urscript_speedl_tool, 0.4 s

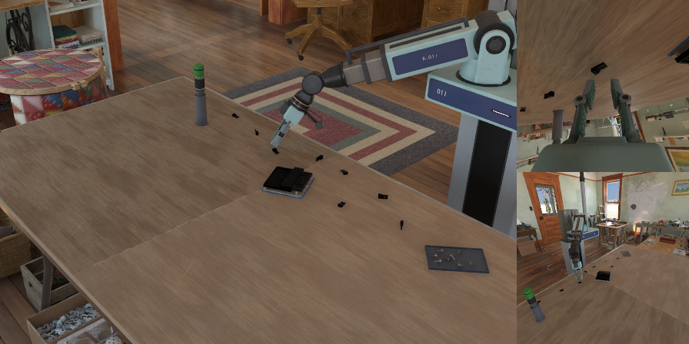R 52 993 1917, -52 85 -9, -5 -14 -99, 28. Base. Camera 1040, 0 50 86, 100 1 0

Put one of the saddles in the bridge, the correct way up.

speedl(in_tool([-0.006, -0.004, 0.002, 0.47, 0.47, 1.16]), a=5)
rq_move(196)
set_base([0.000, 0.000, 0.000])
